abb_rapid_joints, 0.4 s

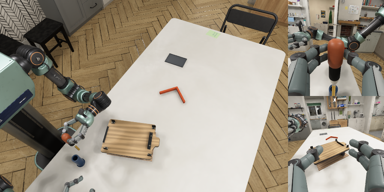R joints 30 10 77 95 -82 18, 608 -77 255, 19 98 -3, 98 -19 -2, 55, tips 0 -37 145, 12 36 147, -12 36 146. L joints 10 8 113 99 -91 34, 420 37 294, -7 -100 -2, -100 7 2, 27, tips 0 22 145, 12 -22 146, -12 -23 146. Torso joints 671. Base. Camera 914 -39 1088, -32 45 -83, 86 51 -5
T_ROB_R: MoveAbsJ [29.5,9.6,77.4,94.5,-82.1,18.2], vmax, fine, tool0;
T_ROB_R: g_MoveTo 55.2;
T_ROB_R: Set_thumb [0.0,-36.5,145.3];
T_ROB_R: Set_index [11.5,36.0,146.9];
T_ROB_R: Set_middle [-11.5,35.5,146.4];
T_ROB_L: MoveAbsJ [9.8,8.3,113.4,99.3,-90.8,34.0], vmax, fine, tool0;
T_ROB_L: g_MoveTo 27.2;
T_ROB_L: Set_thumb [0.0,21.8,144.8];
T_ROB_L: Set_index [11.5,-22.5,146.1];
T_ROB_L: Set_middle [-11.5,-22.6,145.9];
Set_torso [671.2];
Set_base [0.0,0.0,0.0];

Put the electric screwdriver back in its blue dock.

T_ROB_R: MoveAbsJ [29.6,9.5,77.1,94.5,-82.1,18.0], vmax, fine, tool0;
T_ROB_R: g_MoveTo 55.8;
T_ROB_R: Set_thumb [0.0,-36.8,145.4];
T_ROB_R: Set_index [11.5,36.4,147.0];
T_ROB_R: Set_middle [-11.5,35.9,146.4];
T_ROB_L: MoveAbsJ [-1.8,11.5,125.9,93.8,-76.5,34.8], vmax, fine, tool0;
T_ROB_L: g_MoveTo 12.4;
T_ROB_L: Set_thumb [0.0,-9.3,129.8];
T_ROB_L: Set_index [11.5,5.4,134.2];
T_ROB_L: Set_middle [-11.5,5.2,134.0];
Set_base [0.1,0.3,0.0];
